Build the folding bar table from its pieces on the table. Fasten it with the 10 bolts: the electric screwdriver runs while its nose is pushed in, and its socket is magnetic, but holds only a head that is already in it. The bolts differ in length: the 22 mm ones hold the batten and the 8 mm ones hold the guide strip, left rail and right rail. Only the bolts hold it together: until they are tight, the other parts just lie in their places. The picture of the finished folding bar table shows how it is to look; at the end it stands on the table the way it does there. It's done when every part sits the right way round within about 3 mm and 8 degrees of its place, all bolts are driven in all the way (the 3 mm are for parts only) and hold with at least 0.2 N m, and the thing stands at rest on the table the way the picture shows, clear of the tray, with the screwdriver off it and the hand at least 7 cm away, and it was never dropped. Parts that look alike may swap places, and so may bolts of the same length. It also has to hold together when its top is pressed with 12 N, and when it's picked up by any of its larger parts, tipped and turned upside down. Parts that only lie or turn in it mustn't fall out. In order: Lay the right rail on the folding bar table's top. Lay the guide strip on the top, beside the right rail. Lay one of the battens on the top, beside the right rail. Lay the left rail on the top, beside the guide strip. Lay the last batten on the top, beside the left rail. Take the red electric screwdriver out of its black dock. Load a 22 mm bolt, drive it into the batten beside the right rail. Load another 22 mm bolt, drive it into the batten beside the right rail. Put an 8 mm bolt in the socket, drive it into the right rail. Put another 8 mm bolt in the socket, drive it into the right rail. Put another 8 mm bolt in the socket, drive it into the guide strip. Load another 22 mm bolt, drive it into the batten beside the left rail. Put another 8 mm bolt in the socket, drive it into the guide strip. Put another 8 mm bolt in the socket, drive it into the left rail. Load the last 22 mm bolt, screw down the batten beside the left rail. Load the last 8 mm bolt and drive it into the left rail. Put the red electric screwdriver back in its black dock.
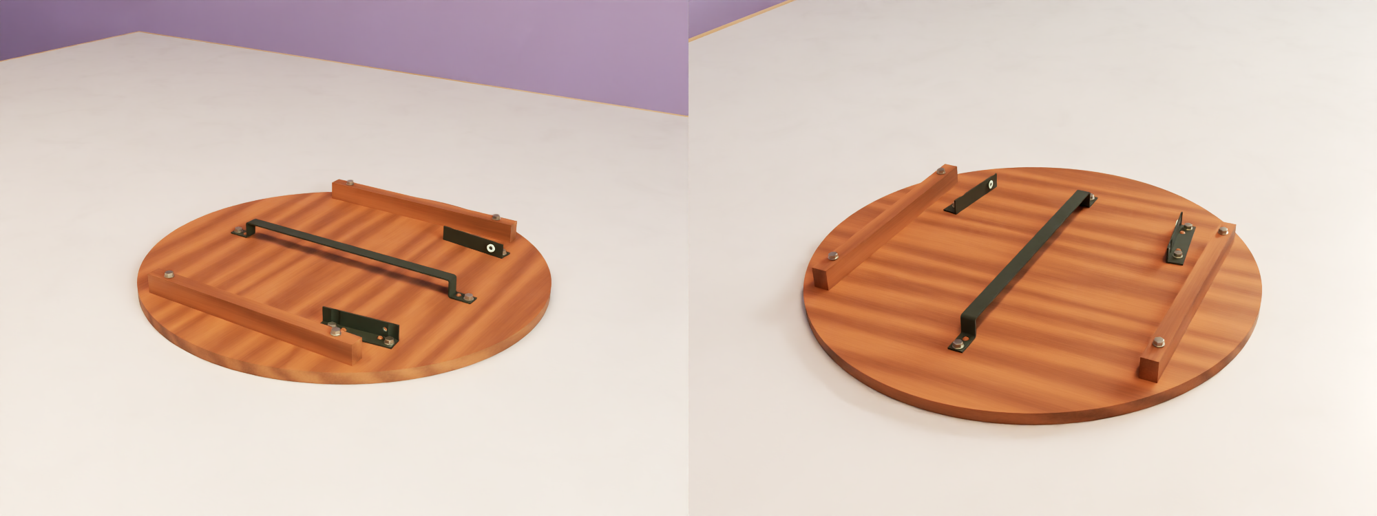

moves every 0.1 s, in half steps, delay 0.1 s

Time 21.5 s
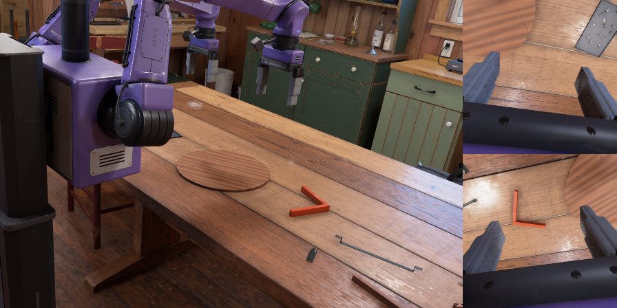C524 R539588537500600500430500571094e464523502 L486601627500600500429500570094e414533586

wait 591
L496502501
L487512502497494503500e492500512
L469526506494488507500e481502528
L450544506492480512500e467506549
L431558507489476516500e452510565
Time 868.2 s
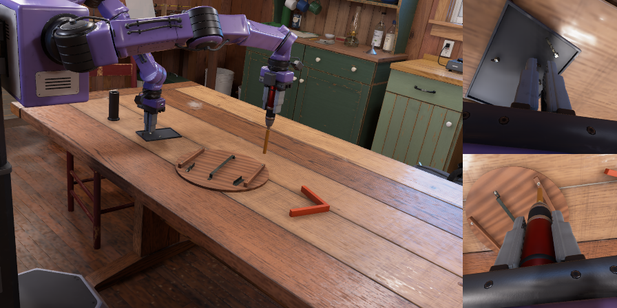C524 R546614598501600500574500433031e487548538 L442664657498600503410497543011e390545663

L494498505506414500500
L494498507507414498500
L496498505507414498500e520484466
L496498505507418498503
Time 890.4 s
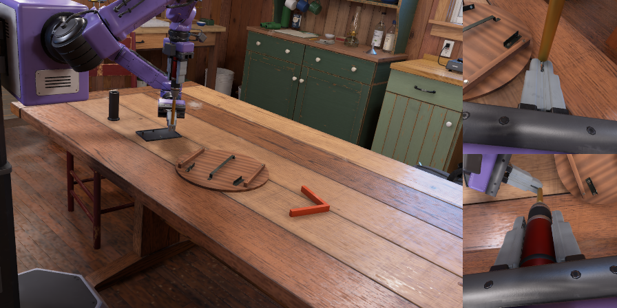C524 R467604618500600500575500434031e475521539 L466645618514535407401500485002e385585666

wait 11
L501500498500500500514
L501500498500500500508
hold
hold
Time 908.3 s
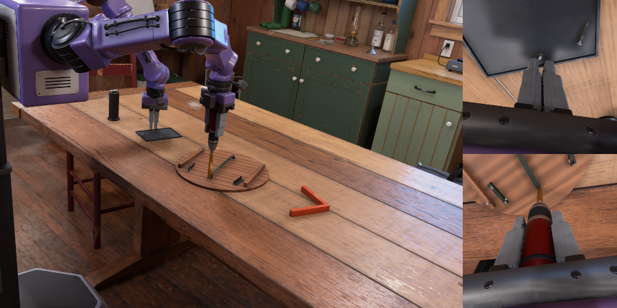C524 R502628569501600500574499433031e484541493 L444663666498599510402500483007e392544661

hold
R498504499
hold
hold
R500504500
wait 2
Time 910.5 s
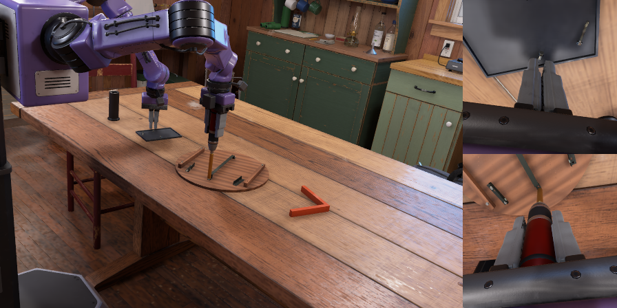C524 R502628569501600500574499433031e484541493 L444663666498599510402500483007e392544661

R498506499
hold
hold
R500506500
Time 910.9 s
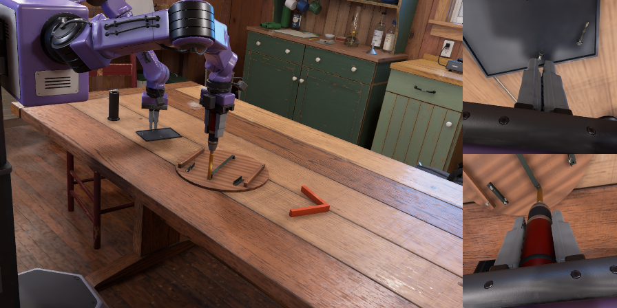C524 R502628569501600500574499433031e484541493 L444663666498599510402500483007e392544661

hold
hold
hold
hold
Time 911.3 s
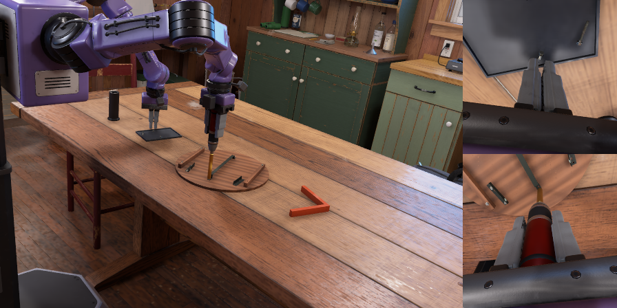C524 R502628569501600500574499433031e484541493 L444663666498599510402500483007e392544661

R498506499
hold
hold
R499506502
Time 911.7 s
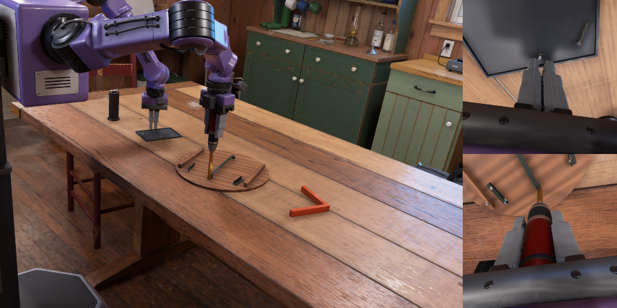C524 R502629569501600500574499433031e484541493 L444663666498599510402500483007e392544661

R500508500
hold
hold
hold
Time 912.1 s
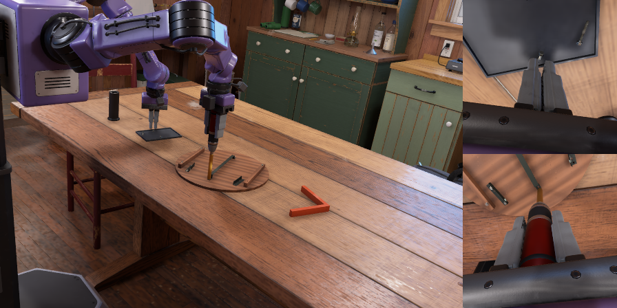C524 R502629569501600500574499433031e484541493 L444663666498599510402500483007e392544661

hold
R498506499
hold
hold
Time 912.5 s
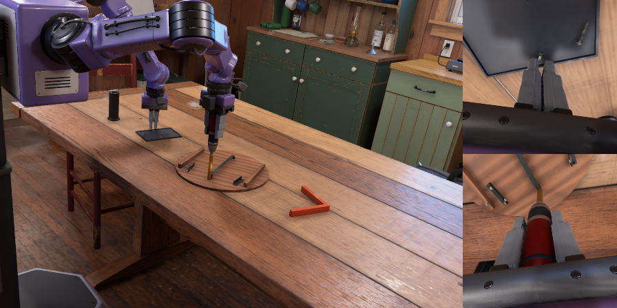C524 R502629569501600500574499433031e484541493 L444663666498599510402500483007e392544661

hold
hold
hold
hold
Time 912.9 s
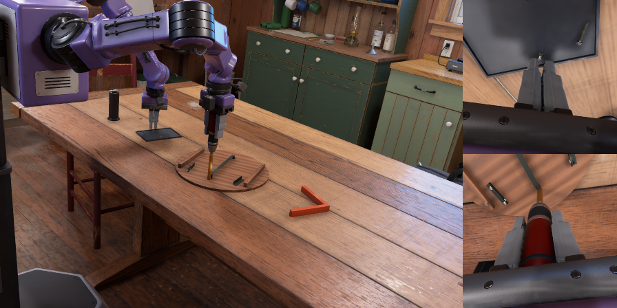C524 R502629569501600500575499434031e484542493 L444663666498599510402500483007e392544661

hold
hold
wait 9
R500500500
R498496501500500500500
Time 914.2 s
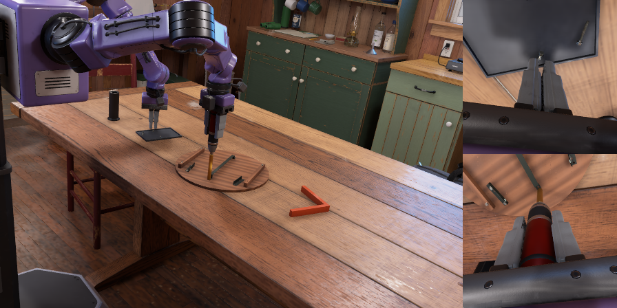C524 R502629569502600500574499433031e484541493 L444663666498599510402500483007e392544661

R486496506496500491500
R471498514491500481500
R457502519486500469500
R450504523485500464500e503454576
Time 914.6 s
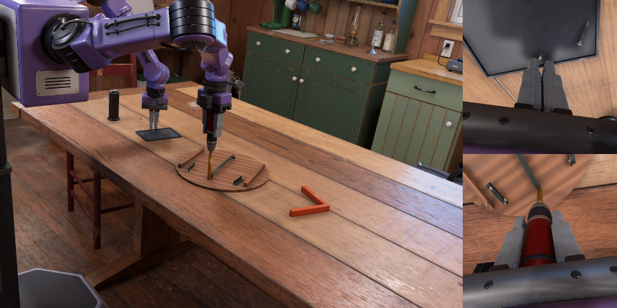C524 R499628570509600497574491433031e484537498 L444663666498599510402500483007e392544661

R448508522485500464500
R451510519487500467500
R460508515490498476500
R472502511494498486500
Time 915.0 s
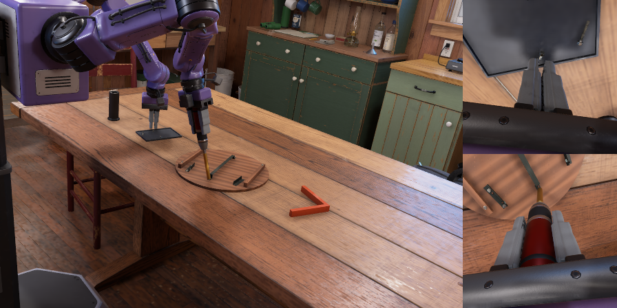C524 R491630573532594488569468435031e484529514 L444663666498599510402500483007e393544661

R481494507497500495500
R489484503
R496474501502500501500
R500470500503500505500
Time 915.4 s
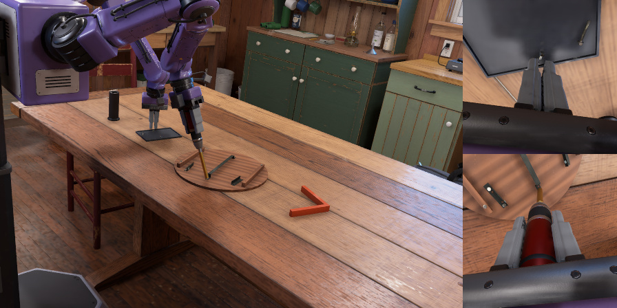C524 R488629575535593486568465436031e483527516 L444663666498599510402500483007e393544661

R514472496504500514500e500508450
R526474489506500521500
R540472483511500528500
R550466479513500533500
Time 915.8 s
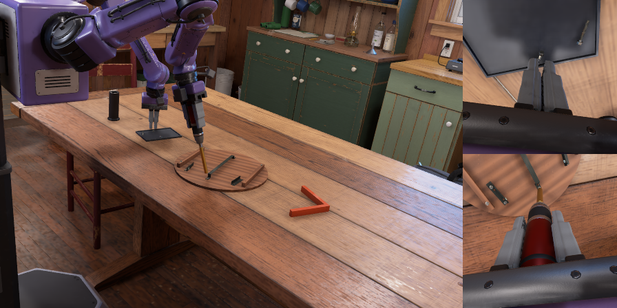C524 R491625574527596489571473435031e483530506 L444664666498599510402500483007e392544661

R552464478515500536500
R549466481515500534500
R540472485511500528500
R530478490509500519500
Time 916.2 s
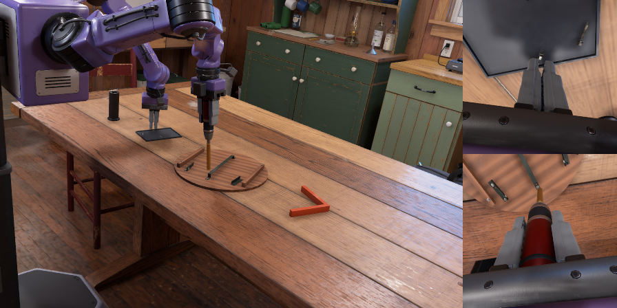C524 R500619570507600497574493433031e482536493 L444663666498599510402500483007e392544661

R518486495505500512500
hold
R502496499500500500500
R498498499
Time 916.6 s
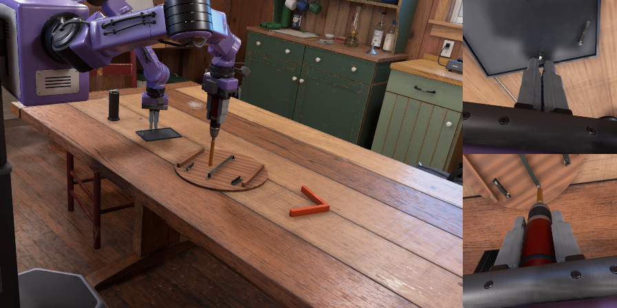C524 R503617569500600500574501433031e482538491 L444663666498599510402500483007e392544661

hold
hold
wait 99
L499500496498502499503
L502502486492506498500
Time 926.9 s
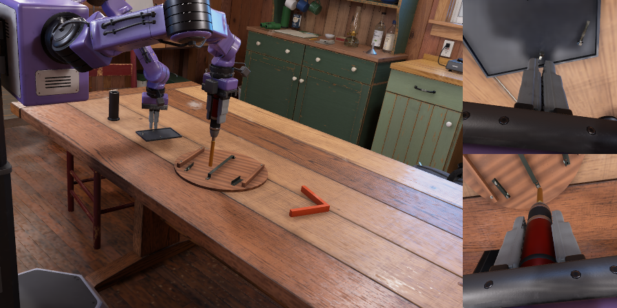C524 R503617569500600500574500433031e482537491 L444664666498599510401500483007e392544661

L505504474486510498505
L505508470484512497500
L506510473486510498500
L503514482
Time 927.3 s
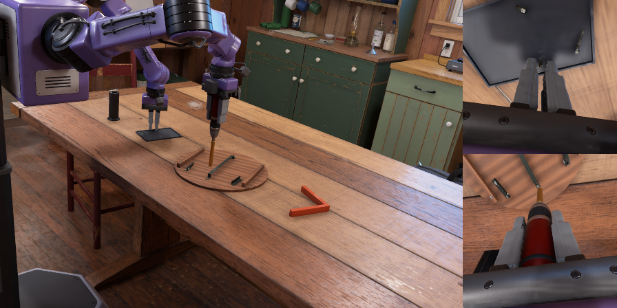C524 R503617569500600500574500433031e482537491 L445665662500600503401500488012e391546663

L503514490
L499512496498502499500
hold
hold
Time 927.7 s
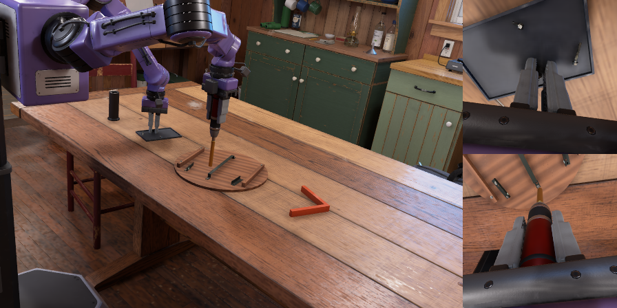C524 R503617569500600500574500433031e482537491 L446667660500600500400500490012e391548664

L499500502
hold
hold
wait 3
L500500500500500500497
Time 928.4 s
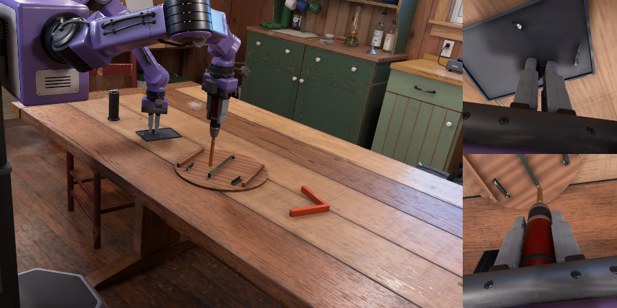C524 R503617569500600500574500433031e482537491 L446667660500600500400500490012e391548664

hold
hold
L498500499500500500497
hold
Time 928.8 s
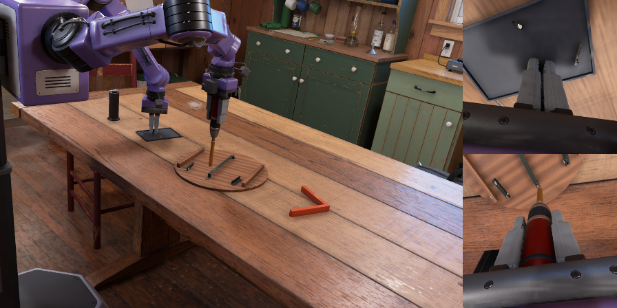C524 R503617569500600500574500433031e482537491 L446667660500600500400500490006e391548664

hold
hold
L500500500
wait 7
L500498500
L500490494
L502482486
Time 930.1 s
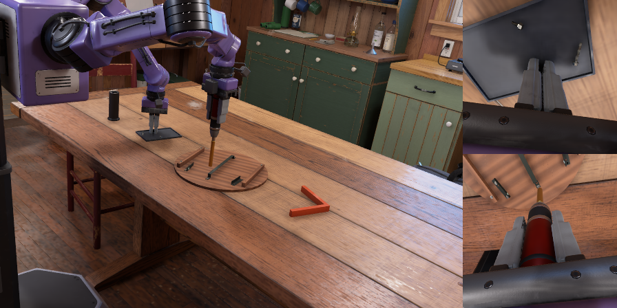C524 R503617569500600500574500433031e482537491 L446666660500600500400500490006e391548664

L503486474e504488493
L505496468
L503508474
L502514486
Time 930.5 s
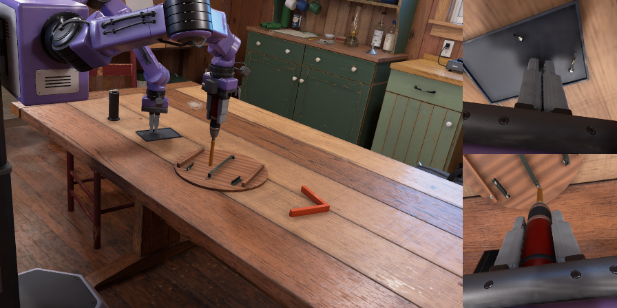C524 R503617569500600500574500433031e482537491 L446665656500600500400500490006e392547662

hold
L498506499500500500505
hold
hold
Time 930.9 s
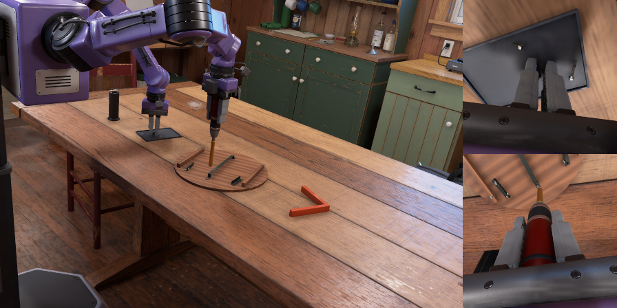C524 R503617569500600500574500433031e482537491 L446667655500600500400500491011e393548662

L500500500
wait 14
L500496500
L499486502
L500478508504500499503
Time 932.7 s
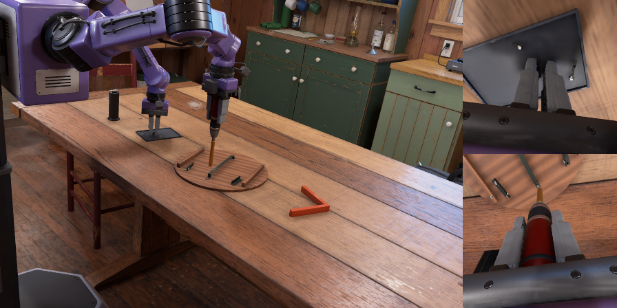C524 R503617569500600500574500433031e482537491 L446666655500600500400500491011e393547662

L498480520510500501500
L497488530515500500497
L497496532516500503500
L497498526512500501500
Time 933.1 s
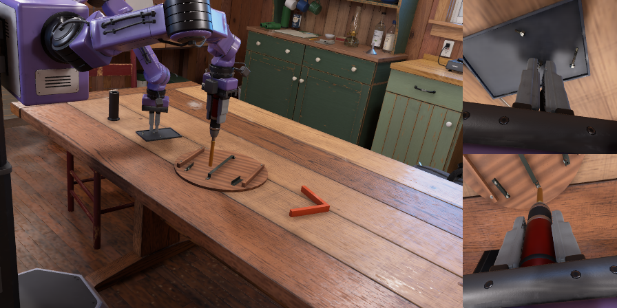C524 R503617569500600500574500433031e482537491 L446664659500600507400500490006e394544660

L497498516508500500503
hold
hold
hold
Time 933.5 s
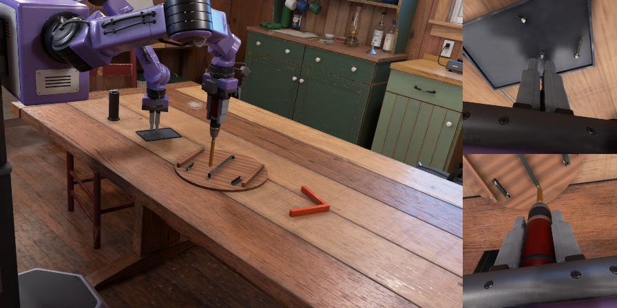C524 R503617569500600500574500433031e482537491 L446663661499599510400500490008e394543658

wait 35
L500502500
L501510498500496500500e501512502
L499516498499494502500
L499518498
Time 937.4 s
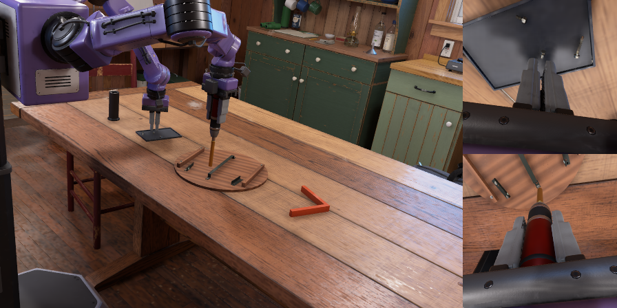C524 R503617569500600500574500433031e482537491 L446664661499599510401500489008e395545659

L498514499
hold
hold
hold
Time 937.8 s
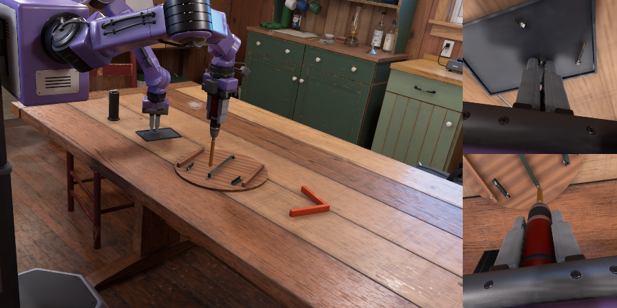C524 R503617569500600500574500433031e482537491 L446666661498599510401500488008e395546659

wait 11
L500502500500500500497
hold
hold
hold
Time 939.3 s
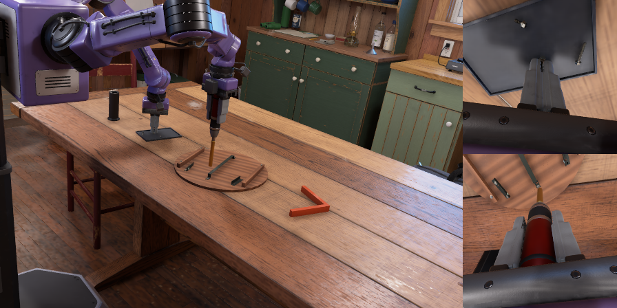C524 R503617569500600500574500433031e482537491 L446666661498599510401500488002e395546659

hold
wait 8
L500502500500500500497
hold
hold
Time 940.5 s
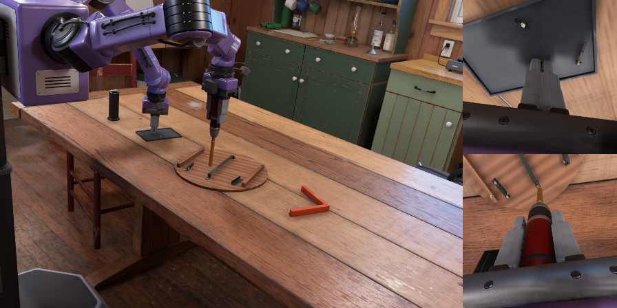C524 R503617569500600500574500433031e482537491 L446666661498599510401500488002e395546659

L498502499500500500505
hold
hold
hold
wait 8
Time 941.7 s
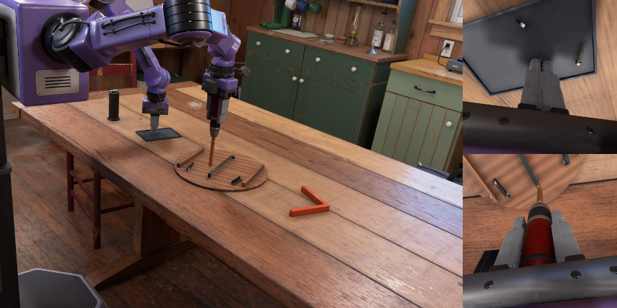C524 R503617569500600500574500433031e482537491 L446666661499599510401500488002e395546659

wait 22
R499498502 L500500500
R490488514500502500500 L498484499
R478478531500504500500 L499462498498500499500
R459462555500508500500e502468544 L506452485486500498500
R443452573500510500500 L517456470470498495500
R433450589500510500500 L524466459456498493500
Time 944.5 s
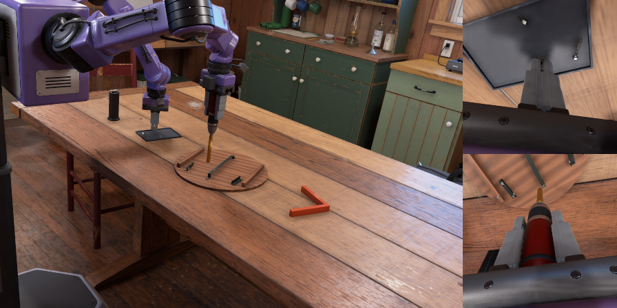C524 R499613575500600500572500431031e482533498 L447661659499600506401500488002e392543661

R428452596500510500500 L527474456450498494500
R427460600500512500500 L528480454446500493500
R427466602500512500500 L529482452446500493500e461568547
R426474605500512500500e482468605 L529482452446498491500
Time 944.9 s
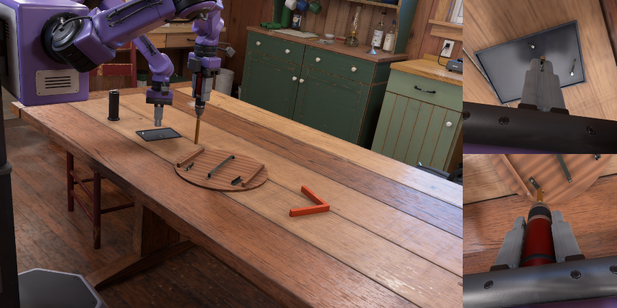C524 R487606591500600499568499426031e480523514 L451657652503597477401500487002e385551670

R426482605500512500500 L530482455446498491500
R427490600502512499500 L530486455448498493500
R434494591502512499500 L530486455448498493500
R448496572 L529488452448498493500
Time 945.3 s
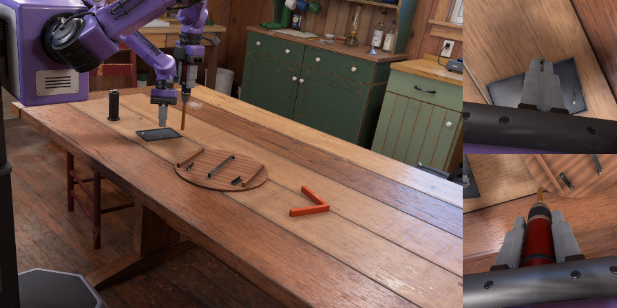C524 R474603608501600499562499422031e476520531 L456654644507586449401500486002e382564673

R462498553502506501500 L529488452446498493500
R478500531 L529490452446500493500
R489498516 L528492454448500493500
L527492456448498493500
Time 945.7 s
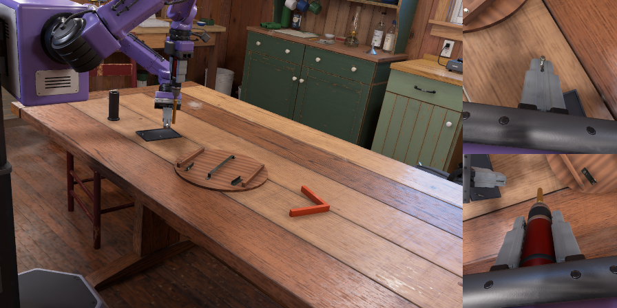C524 R468603617501600500560500420031e473519539 L461652636510565425401499486002e384576671

L526490455450498494500
R501498498 L520486452460498495500
L515482448472500496500
L513480450484500497500
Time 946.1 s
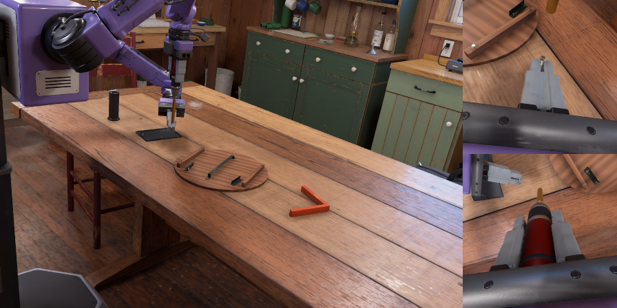C524 R468603618500600500559500420031e473519539 L466650628513542410401499485002e387586665

L509480455
L506486471
L502492486
hold
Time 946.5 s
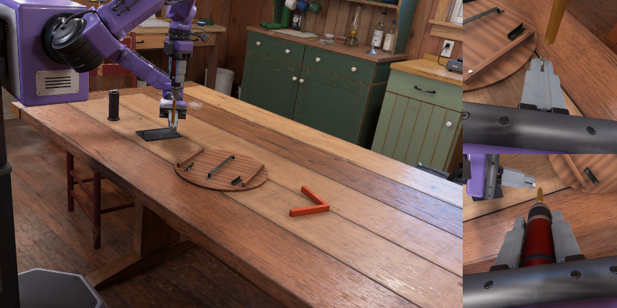C524 R468603617500600500559500420031e473519539 L467647621513538408401499486002e387586665

hold
hold
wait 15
R500498500500498500500
R498498501500494500500
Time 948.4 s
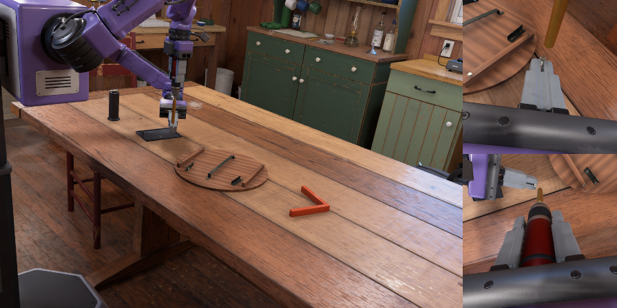C524 R468603617500600500560500420031e473519539 L467647621513538408401499486002e387586665

R498498501500492500500
hold
hold
hold
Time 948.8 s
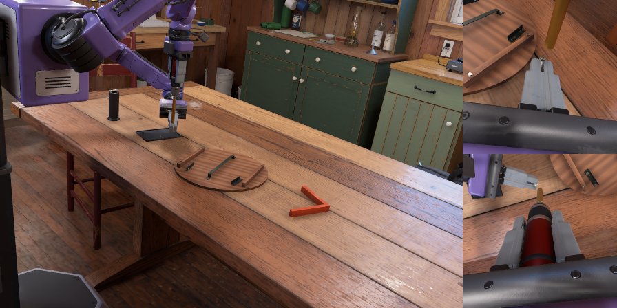C524 R468603618500600500562500422031e473520539 L467647621513538408401499486002e387586665

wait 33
L499498496
L496496491
L496494486
L496494486
L497492489
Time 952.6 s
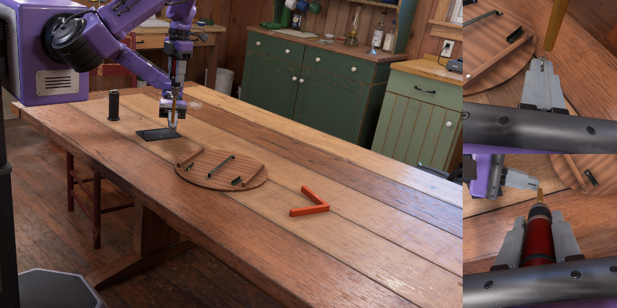C524 R468603618500600500562500422031e473520539 L467647619513538408401499485002e387585666

L498492493
L501492498
L500494500
Le495504503
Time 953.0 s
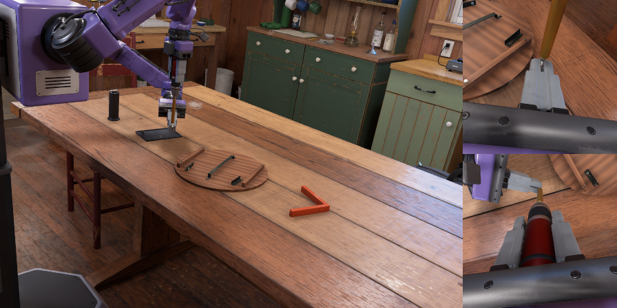C524 R468603618500600500562500422031e473520539 L467645618513538408401499485002e386584666

L498496499
L498496499
L500494500
R500498500500498500500
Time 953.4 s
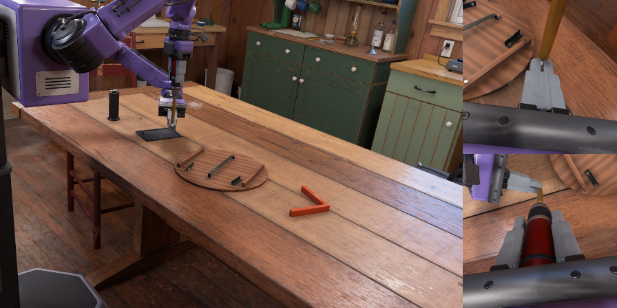C524 R467603618500600500562500422031e473520539 L467645618513538408401499485002e386584667

R498498499500496500500
R498500499 L501498498
R498500499500494500500
hold
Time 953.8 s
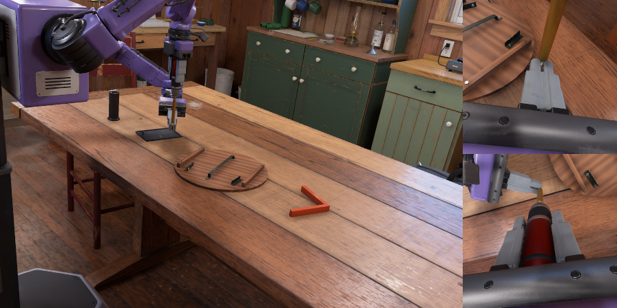C524 R468603618501600500564499423031e473520539 L467644618513537408401499486002e386584667

R498498501499496502500
hold
hold
R498498499
